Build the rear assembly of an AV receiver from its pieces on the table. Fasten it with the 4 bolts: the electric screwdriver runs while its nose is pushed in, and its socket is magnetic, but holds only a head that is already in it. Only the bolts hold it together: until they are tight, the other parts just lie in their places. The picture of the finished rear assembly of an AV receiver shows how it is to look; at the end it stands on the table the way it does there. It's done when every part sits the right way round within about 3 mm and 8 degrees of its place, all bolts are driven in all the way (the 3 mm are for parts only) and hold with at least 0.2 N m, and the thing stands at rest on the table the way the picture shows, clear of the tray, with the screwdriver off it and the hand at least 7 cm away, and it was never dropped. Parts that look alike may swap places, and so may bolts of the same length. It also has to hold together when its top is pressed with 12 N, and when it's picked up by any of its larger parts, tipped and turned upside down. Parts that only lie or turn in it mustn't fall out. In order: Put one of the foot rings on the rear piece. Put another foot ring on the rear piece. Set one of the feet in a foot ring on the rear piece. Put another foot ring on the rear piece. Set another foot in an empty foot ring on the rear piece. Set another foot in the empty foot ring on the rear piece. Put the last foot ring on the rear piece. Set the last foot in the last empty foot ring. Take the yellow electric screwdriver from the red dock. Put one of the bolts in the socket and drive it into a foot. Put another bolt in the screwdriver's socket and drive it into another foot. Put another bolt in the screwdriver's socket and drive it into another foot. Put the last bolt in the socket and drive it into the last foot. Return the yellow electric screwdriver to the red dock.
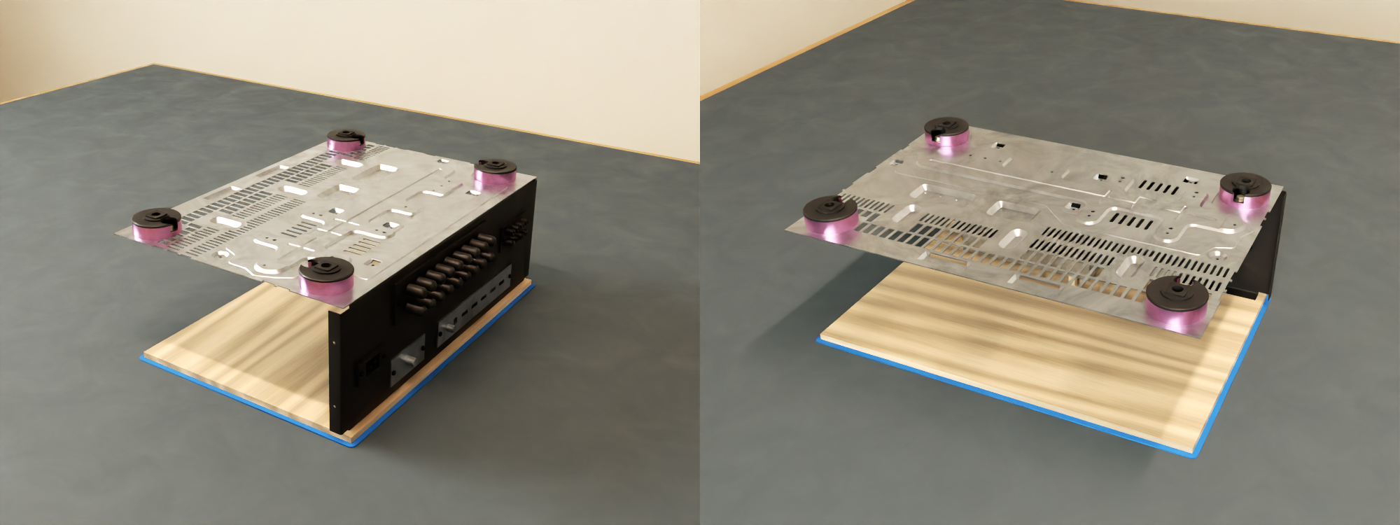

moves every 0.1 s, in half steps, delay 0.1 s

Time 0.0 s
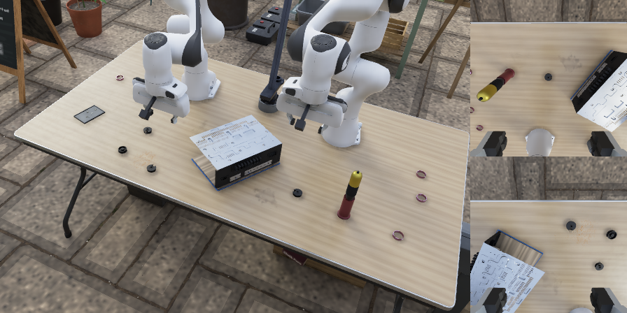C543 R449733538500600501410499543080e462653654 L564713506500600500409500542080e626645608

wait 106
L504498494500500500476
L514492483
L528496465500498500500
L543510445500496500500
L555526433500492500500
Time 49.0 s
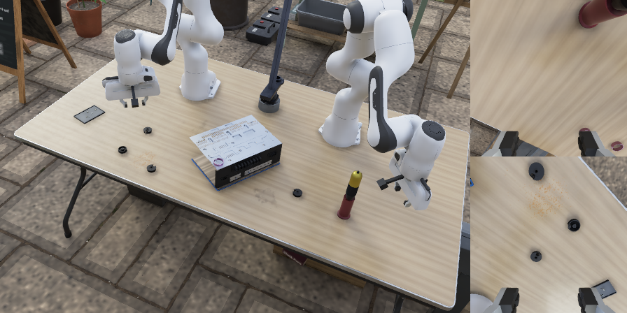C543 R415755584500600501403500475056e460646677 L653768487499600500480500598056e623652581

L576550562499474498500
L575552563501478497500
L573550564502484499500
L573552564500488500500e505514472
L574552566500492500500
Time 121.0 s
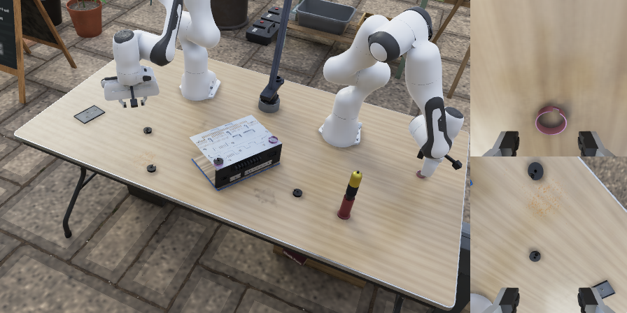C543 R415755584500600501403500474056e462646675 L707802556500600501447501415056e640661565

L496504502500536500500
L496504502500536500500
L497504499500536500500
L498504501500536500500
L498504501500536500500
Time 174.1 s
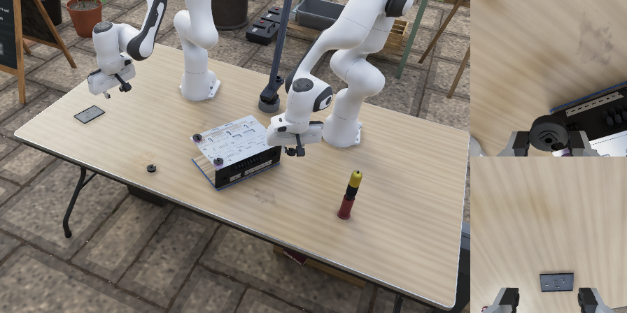C543 R389761611500600500432500427056e460645680 L564770544501600499401501487036e629645605

R427504586501508502500 L477474541501514502500
R432504588501508502500 L476478544502514499500
R437506590500510500500 L477486546502512499500
R445508591500510500500 L478494547500512500500
R451510595501510502500 L477502546500514500500
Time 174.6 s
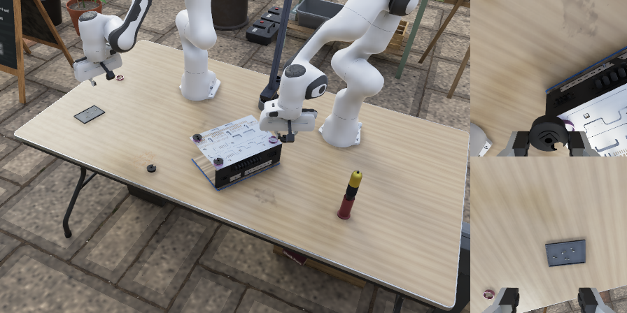C543 R369762637500600500426500433056e455646683 L558764557501600499400501500036e637645610

R457510599503508501500 L476508544500514500500
R459508600503508501500 L480514538502510499500
R461508599501510502500 L484518533501506502500
R465510602500510500500 L487518525501504502500
R469512606500508500500 L490518522
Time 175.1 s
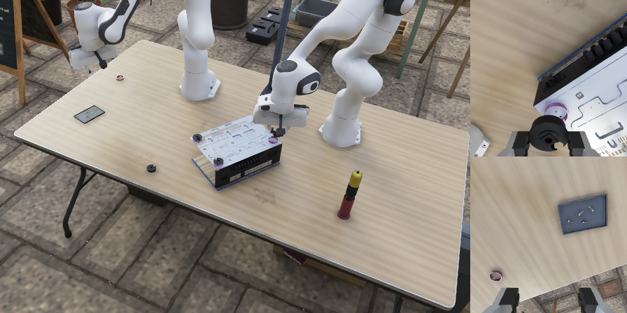C543 R359765660499600500421500439056e452646686 L553768566501600499400501508036e635645610

R475512610500506500500 L492518517
R479514608501506502500 L493518514
R482516605 L495516509
R485516599 L496514506
R488516585502502499500 L498512505
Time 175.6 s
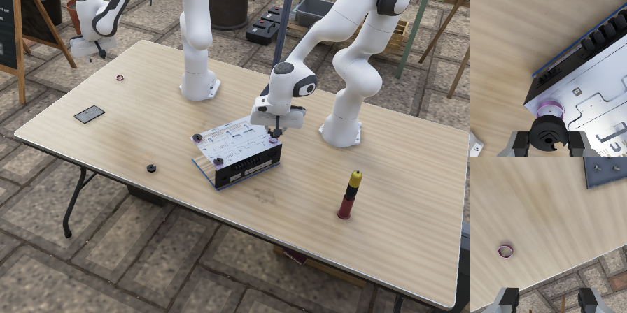C543 R353768689499600500419499442056e448647689 L551772569501600500400501508036e630645609

R488518567 L497510503
R493518547 L498508501
R498518529 L498508501
R499510513
hold
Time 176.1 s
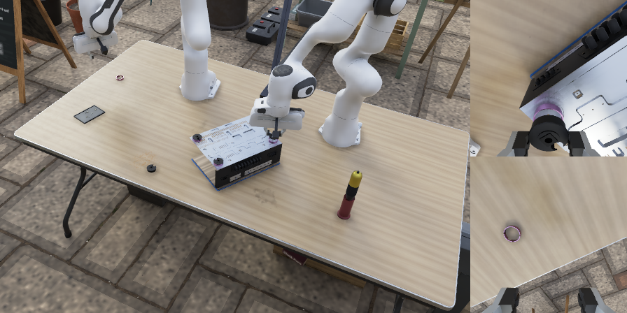C543 R352773703500600500418500443056e442648690 L551775570501600500400501508036e627645608

hold
hold
hold
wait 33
L501502502496502500500
L502508504487502501500
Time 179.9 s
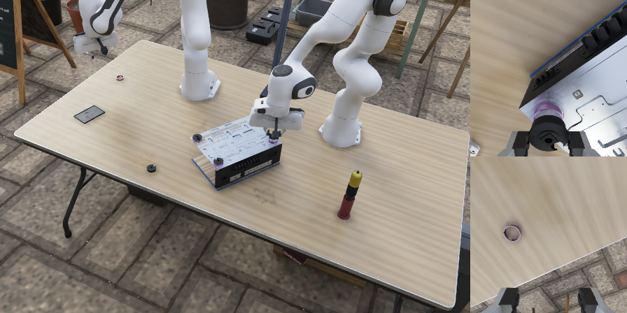C543 R352773703500600501418500443056e441648690 L550775570500600499400501509036e627645608

L502512505483502501500
L501510508486502502500
L501508506490502502500
L502506505494502501500
L502508504
